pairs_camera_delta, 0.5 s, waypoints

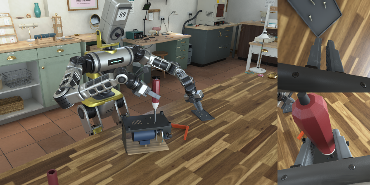R 82 13 1186, 77 42 48, 34 36 -87, 33. L 389 102 1564, 47 80 37, 75 -15 -64, 11. Base. Camera 1531, 0 -93 -38

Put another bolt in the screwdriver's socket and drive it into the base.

R: position x=+0 y=-2 z=+0 grip=-10 | L: position x=+56 y=+10 z=+48 rotation rx=-7.5 ry=-31.6 rz=+11.9
